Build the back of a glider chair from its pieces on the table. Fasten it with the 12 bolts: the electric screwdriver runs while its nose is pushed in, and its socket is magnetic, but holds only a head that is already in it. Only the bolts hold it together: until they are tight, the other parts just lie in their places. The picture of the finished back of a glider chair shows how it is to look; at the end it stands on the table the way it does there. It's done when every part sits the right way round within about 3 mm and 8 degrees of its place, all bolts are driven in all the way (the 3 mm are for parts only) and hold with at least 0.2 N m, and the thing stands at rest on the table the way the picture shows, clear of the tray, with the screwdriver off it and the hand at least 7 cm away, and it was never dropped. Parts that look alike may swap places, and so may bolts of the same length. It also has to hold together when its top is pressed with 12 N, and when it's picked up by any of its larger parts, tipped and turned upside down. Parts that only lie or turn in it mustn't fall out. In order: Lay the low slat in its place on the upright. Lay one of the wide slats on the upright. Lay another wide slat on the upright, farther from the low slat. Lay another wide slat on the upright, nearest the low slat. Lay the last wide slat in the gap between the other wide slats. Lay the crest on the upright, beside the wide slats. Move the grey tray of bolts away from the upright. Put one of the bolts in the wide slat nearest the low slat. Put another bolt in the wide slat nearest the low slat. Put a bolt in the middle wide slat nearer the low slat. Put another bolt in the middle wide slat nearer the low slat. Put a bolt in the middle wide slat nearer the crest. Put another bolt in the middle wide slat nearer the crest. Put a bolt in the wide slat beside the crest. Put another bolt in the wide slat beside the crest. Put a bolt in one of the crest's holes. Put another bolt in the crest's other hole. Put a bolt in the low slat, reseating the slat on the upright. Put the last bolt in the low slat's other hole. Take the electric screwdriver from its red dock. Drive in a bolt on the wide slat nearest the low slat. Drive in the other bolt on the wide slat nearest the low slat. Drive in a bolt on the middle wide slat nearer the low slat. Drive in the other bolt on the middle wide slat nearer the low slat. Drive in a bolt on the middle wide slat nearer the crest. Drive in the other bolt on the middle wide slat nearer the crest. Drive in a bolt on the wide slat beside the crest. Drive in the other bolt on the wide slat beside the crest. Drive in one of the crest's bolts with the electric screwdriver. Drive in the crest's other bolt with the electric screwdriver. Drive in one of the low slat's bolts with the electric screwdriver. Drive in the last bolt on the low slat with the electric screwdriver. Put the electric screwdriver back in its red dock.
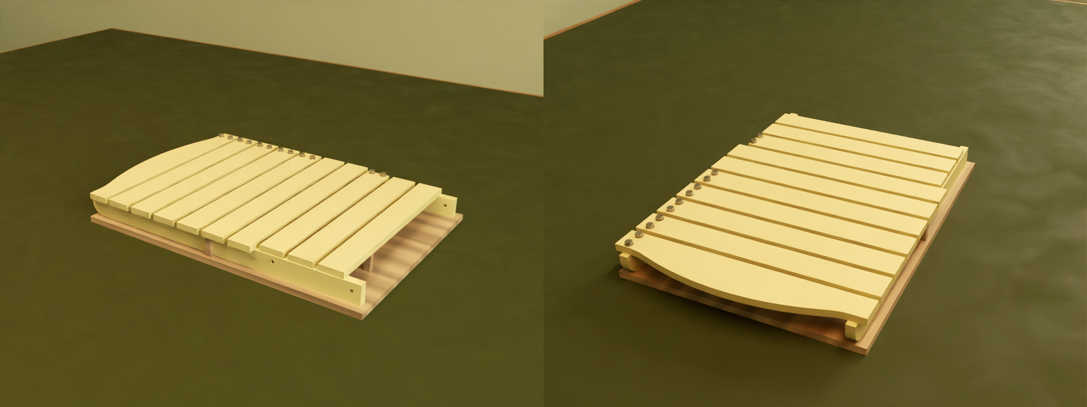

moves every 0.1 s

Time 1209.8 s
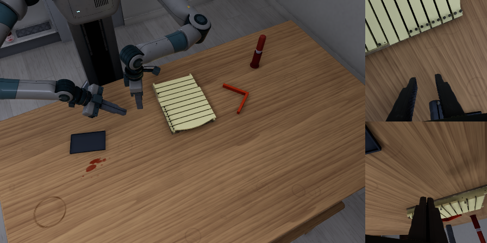C555 R445767444576565510507477597002e312703433 L461757449500600500514500401036e520702508

R528495514480483494500
R525496511485487496500
R522497508490492497500
R517498505
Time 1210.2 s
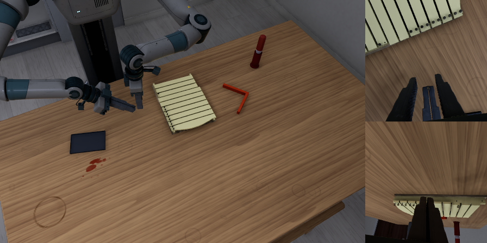C555 R455765448578562511488498599002e320704431 L461757449500600500514500401036e520702508

R512499503498499499500
R507499502
hold
hold
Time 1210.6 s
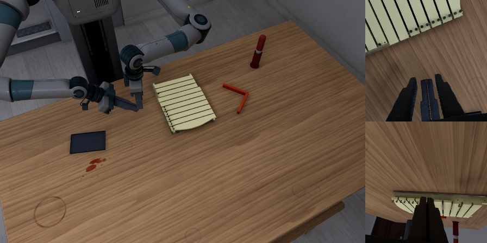C555 R458765449578561510487500599002e323705431 L461757449500600500514500401036e520702508

hold
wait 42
L500499501500500500493
L500501501
L500503502500500500493
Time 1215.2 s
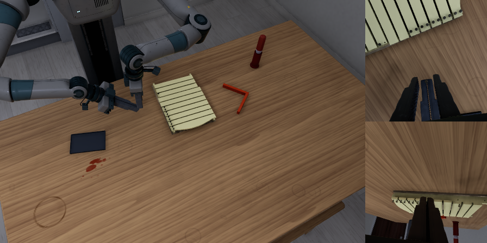C555 R458765449578561510487500599002e323705431 L461757449500600500514500401029e520702508

L501505502500500500493
L501506502500500500493
L500507502500500500492
L500507502
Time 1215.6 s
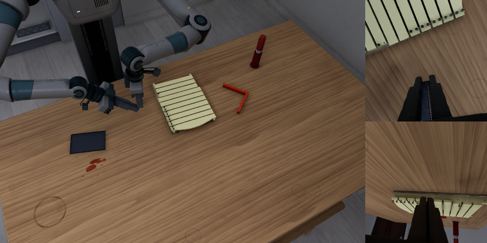C555 R458765449578561510487500599002e323705431 L461759449500600501514501401014e520703509

L500505501
L500503501
hold
hold
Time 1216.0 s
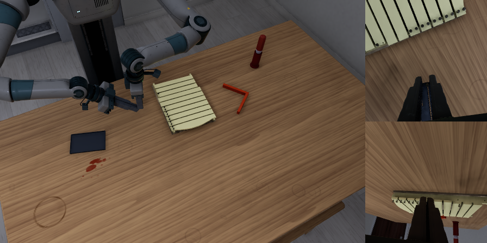C555 R458765449578561510487500599002e323705431 L461761449500600501514501401014e520704509

L500499501499500500494
hold
hold
L500500502500500500497
